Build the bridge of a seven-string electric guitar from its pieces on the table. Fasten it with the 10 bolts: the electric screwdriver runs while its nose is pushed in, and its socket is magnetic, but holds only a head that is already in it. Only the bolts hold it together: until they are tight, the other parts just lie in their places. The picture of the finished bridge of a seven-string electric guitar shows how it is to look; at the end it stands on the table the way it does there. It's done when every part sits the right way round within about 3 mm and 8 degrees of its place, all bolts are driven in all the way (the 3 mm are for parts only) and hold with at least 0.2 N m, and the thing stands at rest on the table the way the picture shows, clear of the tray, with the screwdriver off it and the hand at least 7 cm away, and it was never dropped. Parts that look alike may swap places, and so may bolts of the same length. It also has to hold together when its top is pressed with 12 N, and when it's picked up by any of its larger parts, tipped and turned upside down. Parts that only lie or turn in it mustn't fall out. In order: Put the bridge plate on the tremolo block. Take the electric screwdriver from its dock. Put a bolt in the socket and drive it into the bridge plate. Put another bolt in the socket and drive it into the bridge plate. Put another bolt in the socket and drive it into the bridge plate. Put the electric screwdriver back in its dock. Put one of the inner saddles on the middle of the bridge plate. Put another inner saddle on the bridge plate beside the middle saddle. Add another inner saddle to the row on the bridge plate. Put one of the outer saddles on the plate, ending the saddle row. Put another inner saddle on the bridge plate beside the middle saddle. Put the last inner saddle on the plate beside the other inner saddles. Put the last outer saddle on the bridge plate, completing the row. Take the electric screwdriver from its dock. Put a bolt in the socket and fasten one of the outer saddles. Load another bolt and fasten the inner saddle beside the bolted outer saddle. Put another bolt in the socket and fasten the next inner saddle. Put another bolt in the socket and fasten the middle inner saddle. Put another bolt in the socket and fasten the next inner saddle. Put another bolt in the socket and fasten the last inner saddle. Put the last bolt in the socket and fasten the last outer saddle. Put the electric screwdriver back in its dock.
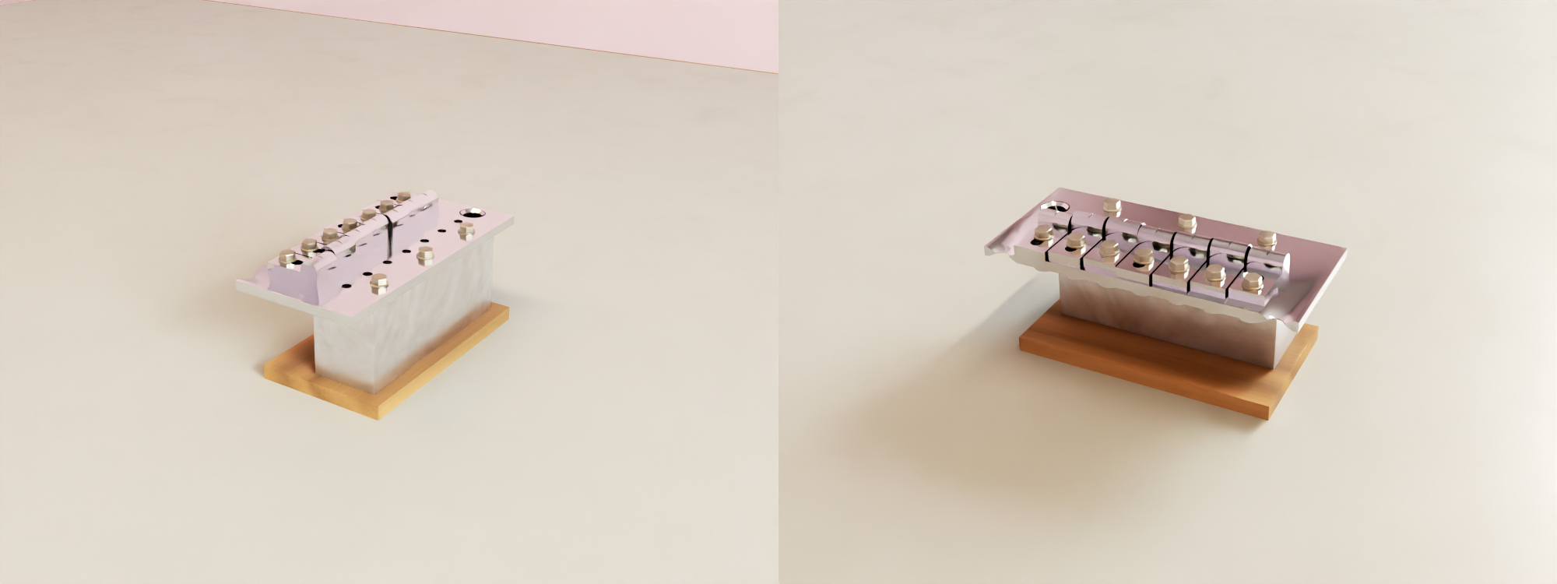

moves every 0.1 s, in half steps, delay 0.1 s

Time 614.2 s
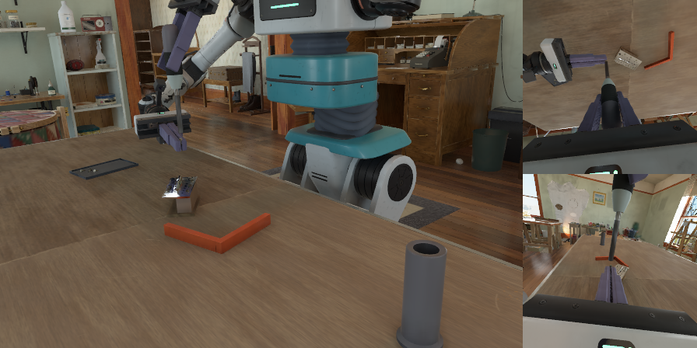C518 R457560478543516411410501457002e446531608 L453519475460587471558499418034e516467429

L497508499
L498508501
L500506500
L500504500
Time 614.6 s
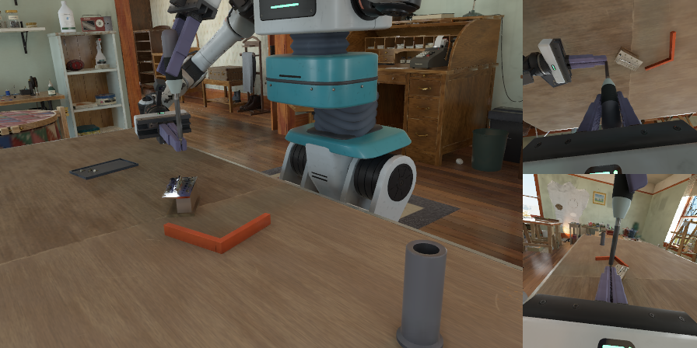C518 R457560478543516411410501457002e446530608 L453522475460587471558499418034e516468429

R500498500 L500504500
L501504502
L503506501
L503508501
